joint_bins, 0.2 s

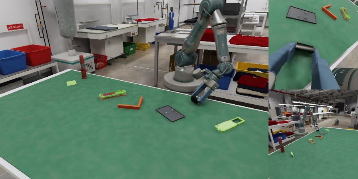R joints -55 22 136 -58 54 -33, 353 165 33, 46 -55 -70, -70 -70 9, 53. Torso joints 14. Base. Camera 1449 383 588, -78 -47 -43, -50 86 -2

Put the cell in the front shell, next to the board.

128 120 127 133 133 119 121 128 128 128 128
